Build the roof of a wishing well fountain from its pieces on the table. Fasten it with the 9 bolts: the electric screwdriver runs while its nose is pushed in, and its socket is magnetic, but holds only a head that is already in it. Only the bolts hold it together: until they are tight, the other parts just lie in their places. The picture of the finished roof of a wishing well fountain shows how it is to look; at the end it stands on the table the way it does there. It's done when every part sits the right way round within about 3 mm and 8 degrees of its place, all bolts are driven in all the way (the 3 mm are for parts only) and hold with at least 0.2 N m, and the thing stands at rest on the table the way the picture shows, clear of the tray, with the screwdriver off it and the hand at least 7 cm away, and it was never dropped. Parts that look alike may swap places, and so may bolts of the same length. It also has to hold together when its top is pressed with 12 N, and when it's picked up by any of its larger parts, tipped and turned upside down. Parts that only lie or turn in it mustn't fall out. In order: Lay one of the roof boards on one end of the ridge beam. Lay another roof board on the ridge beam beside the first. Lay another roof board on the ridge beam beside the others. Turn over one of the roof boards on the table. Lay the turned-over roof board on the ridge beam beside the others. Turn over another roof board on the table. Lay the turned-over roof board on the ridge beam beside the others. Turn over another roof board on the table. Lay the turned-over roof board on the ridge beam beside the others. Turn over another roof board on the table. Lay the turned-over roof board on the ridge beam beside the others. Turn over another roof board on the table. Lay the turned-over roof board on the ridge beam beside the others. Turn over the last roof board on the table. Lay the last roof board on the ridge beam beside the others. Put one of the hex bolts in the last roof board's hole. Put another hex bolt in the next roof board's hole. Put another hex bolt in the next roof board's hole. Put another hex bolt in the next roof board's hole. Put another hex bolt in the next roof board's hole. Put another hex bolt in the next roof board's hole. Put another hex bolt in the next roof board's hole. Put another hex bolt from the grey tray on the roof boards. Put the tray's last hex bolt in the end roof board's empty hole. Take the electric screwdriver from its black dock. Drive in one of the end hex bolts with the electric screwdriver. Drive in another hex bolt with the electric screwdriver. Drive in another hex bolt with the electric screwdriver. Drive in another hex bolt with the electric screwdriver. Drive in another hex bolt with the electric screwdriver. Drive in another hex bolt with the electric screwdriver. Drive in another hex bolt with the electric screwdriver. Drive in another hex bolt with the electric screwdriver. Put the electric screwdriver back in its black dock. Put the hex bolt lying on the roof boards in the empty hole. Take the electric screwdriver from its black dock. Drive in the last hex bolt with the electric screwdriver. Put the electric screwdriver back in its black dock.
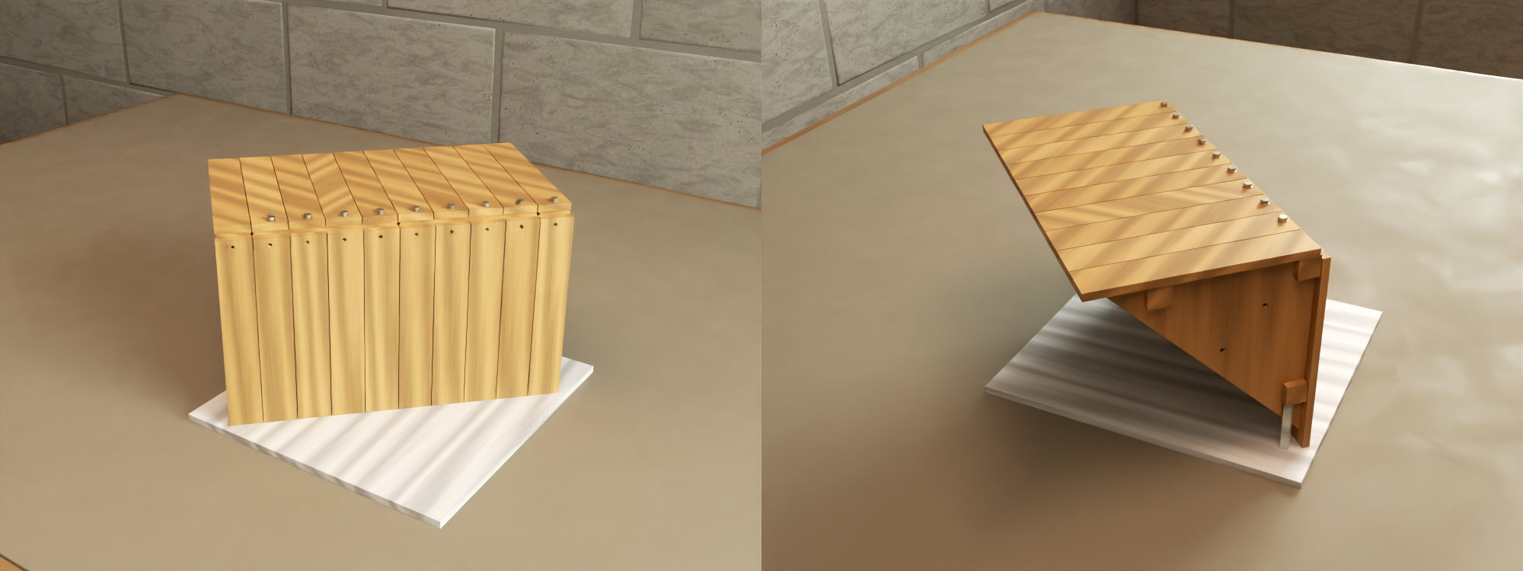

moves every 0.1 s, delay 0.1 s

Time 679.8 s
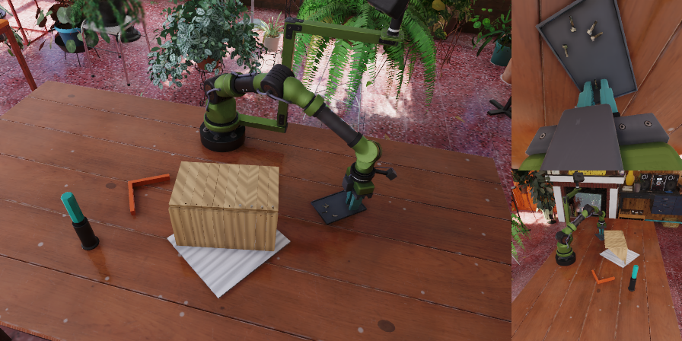C544 R583719439500600500480500598014e520628470

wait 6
R503501500500500502500
R507501501499500505486
R507502502499500505500
hold
hold
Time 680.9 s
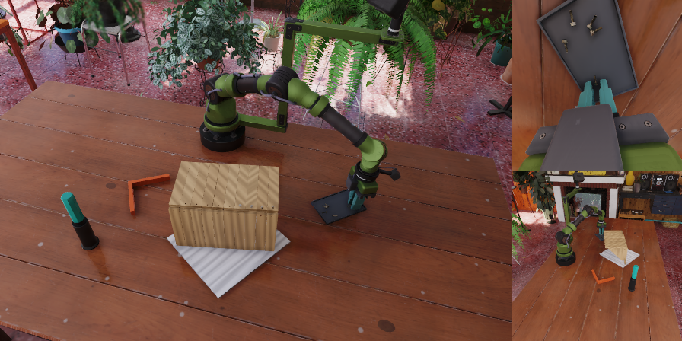C544 R585719440495600499480500598006e524631472

hold
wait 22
R500499501500498500500
R500489500499491501500e497496500
R500474499497483503500e494491501
R500459498495475505500
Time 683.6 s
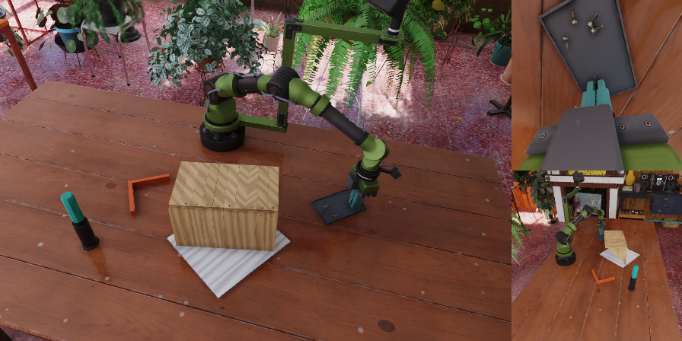C544 R585716440494600497471501596006e523629472

R499451498495469507500e495482510
R495451498495466509500
R490454495495464511500
R486458493496463512500e492482511
R481463490497464513500
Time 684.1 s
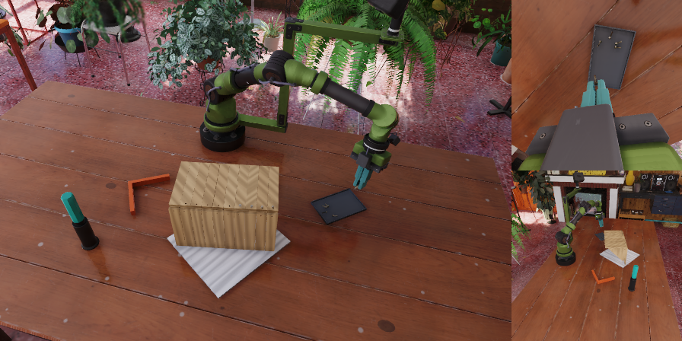C544 R582691438486597481421501561006e519618478

R476469489497465515500
R473473490497465516500
R468477489498465517500
R465480487499466519500
R463483487500467521500
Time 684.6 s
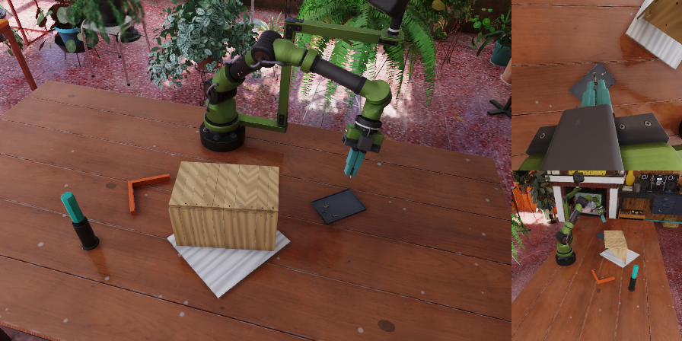C544 R566674430478589461404473494006e509607484

R462485487501468521500
R461486486501469522500
R462486486501469523500
R462488486502470525500
R461491486503471526500
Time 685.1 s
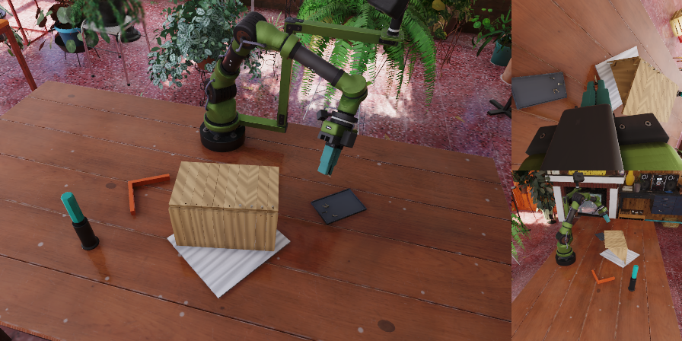C544 R547667423471579446436443449006e498599490

R459493486503473527500
R458494486504474527500
R460496486504474528500
R461497486504475530500
R461499487505477531500
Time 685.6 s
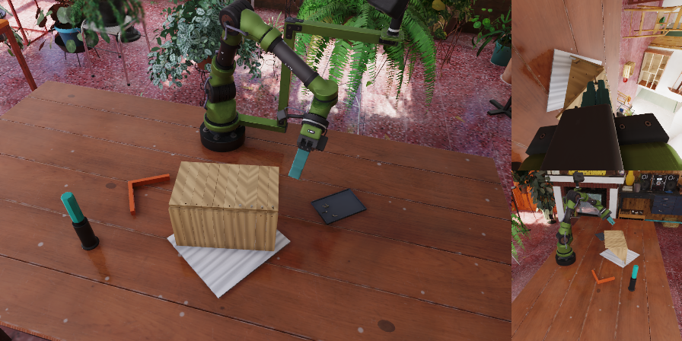C544 R526664413465565433503429430006e490594496

R461500487506478531500
R461501487506479532500
R460502486506481532500
R461503487506482532500
R462503488506484532500
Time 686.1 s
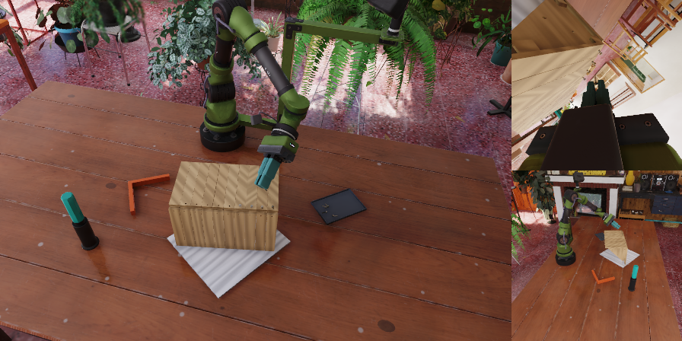C544 R504665405460548422567457439006e486593498

R467504490506487529500
R472506491505490525500
R480507494504493518500
R487508496502496511500
R494508498501498505500
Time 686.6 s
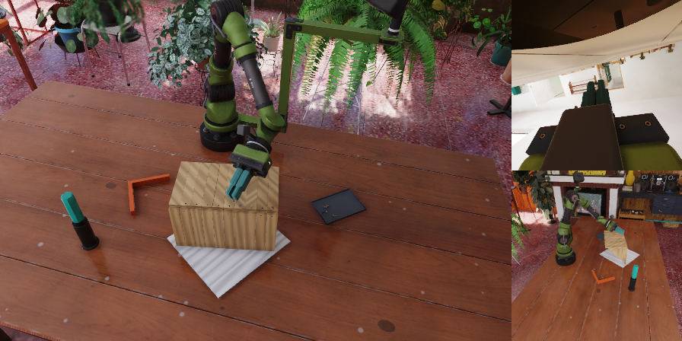C544 R490668399457535417589497454006e486594495

R498507500
R500504500500500500500
R500502500
hold
hold
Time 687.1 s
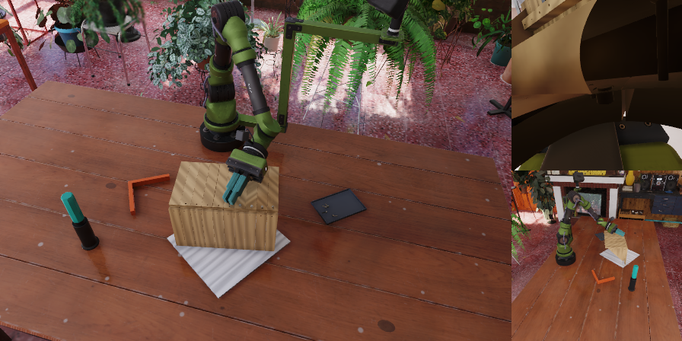C544 R489670399457534416589500455006e486594493

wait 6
R500499499
hold
hold
hold
hold
hold
R500502500
R500505500
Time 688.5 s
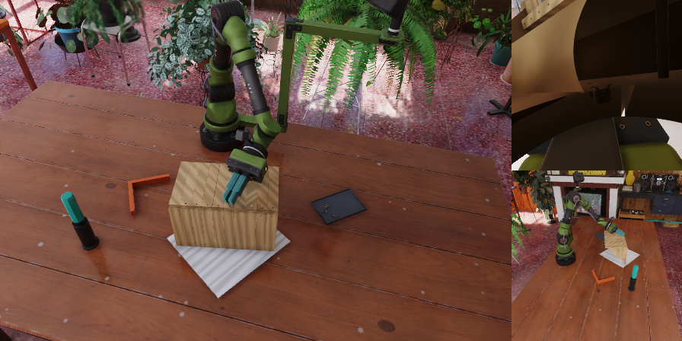C544 R489670399457534416589500455006e486594493

hold
hold
hold
hold
hold
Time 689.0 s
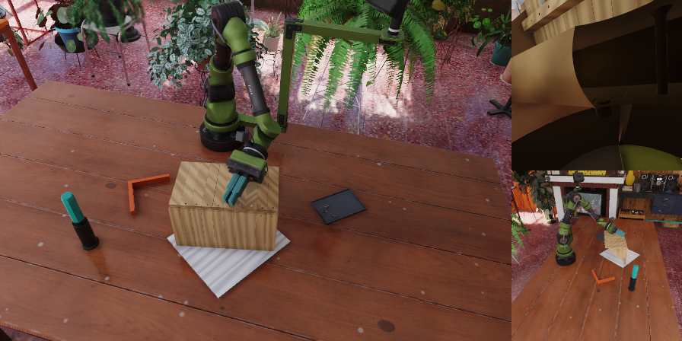C544 R489671399457533416589500454006e486595493

R500500500
R500498500
R500497500
hold
hold
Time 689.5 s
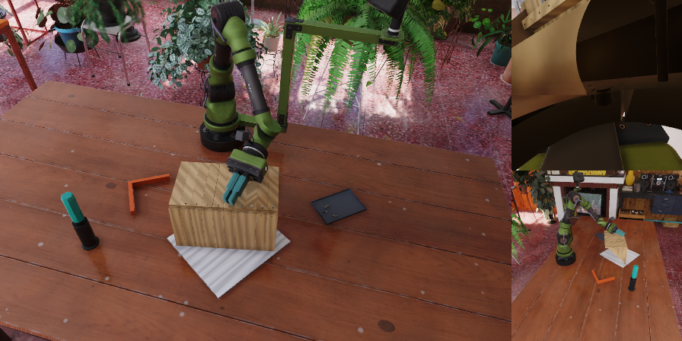C544 R489670399457534416589500455006e486594493

hold
hold
R500501499
R500503499
R500504499
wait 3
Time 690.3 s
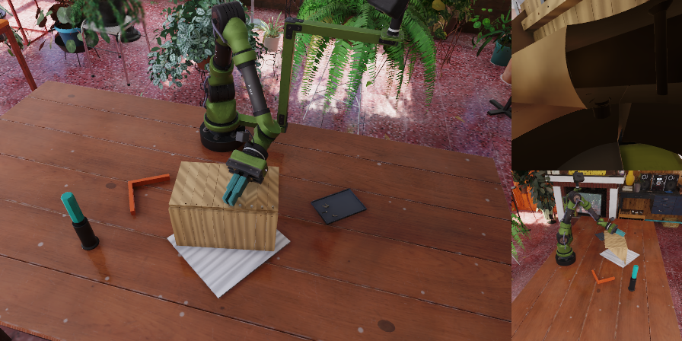C544 R489671399457533416589500454006e486595492

hold
R500501500
R500499500
R500497500
hold
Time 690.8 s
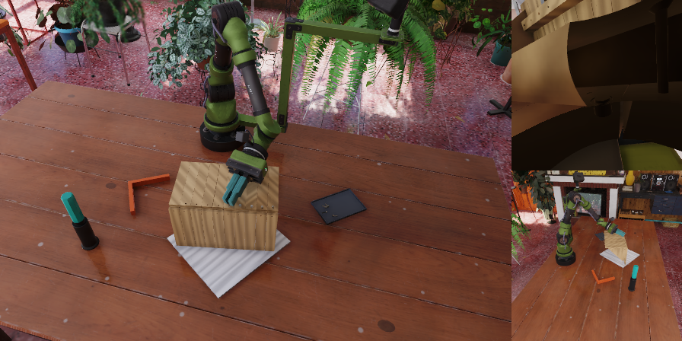C544 R489670399457534416589500455006e486594493

hold
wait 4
R500500501
hold
hold
hold
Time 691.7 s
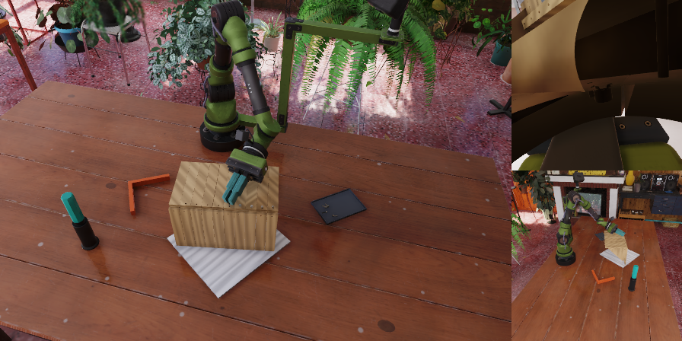C544 R489670399457534416589500455006e486594493

hold
R500501500
R499503500
R499504499
R499503499
R500502500
hold
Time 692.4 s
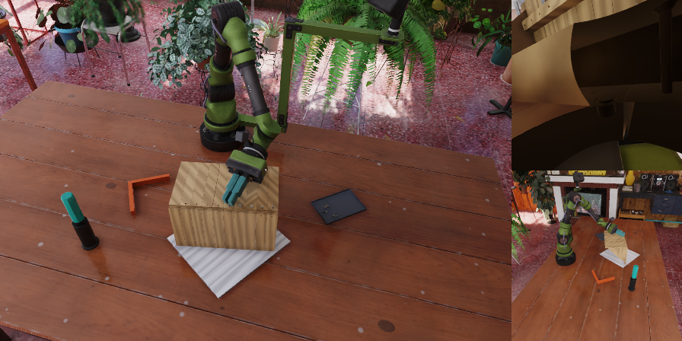C544 R489671399457534416589500454006e486595493

hold
hold
R500500499
R500498499
R500497499
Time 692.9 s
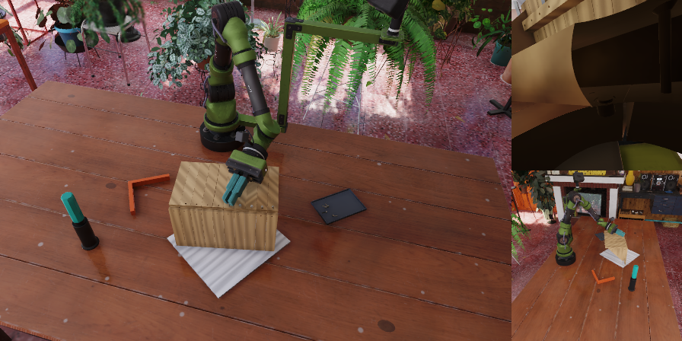C544 R489670399457534416589500455006e486595493

hold
hold
hold
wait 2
R501500500
hold
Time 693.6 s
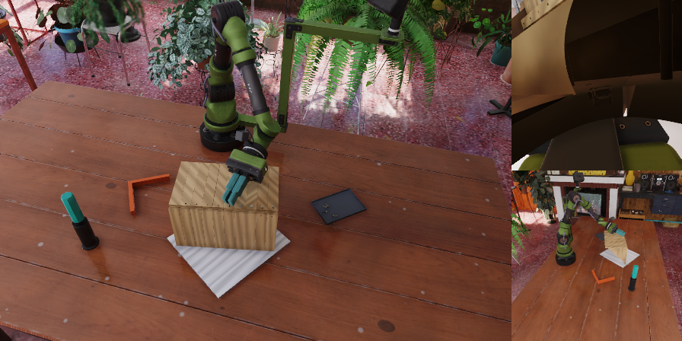C544 R489670399457534416589500455006e486594493

hold
hold
hold
hold
hold
R500500501
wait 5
R500501500
R500503500
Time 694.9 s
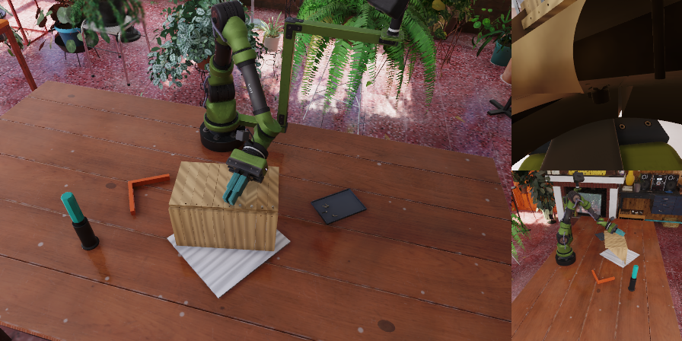C544 R489670399457534416589500455006e486594493

R500504500
hold
hold
hold
hold
